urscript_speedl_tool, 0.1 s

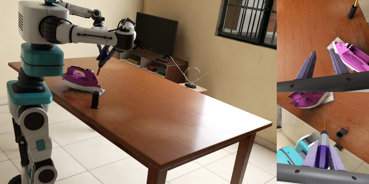R -157 447 1786, -50 85 15, 70 50 -50, 29. L -175 474 2170, 33 85 -42, -79 0 -62, 43. Base. Camera 726, 4 32 95, 99 -12 0

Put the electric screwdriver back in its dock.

speedl(in_tool([-0.011, 0.022, 0.007, -0.08, -0.10, 1.29]), a=5) # right
rq_move(217) # right
speedl(in_tool([0.000, 0.000, 0.000, 0.00, 0.00, 0.00]), a=5) # left
rq_move(168) # left
set_base([0.000, 0.000, 0.00])
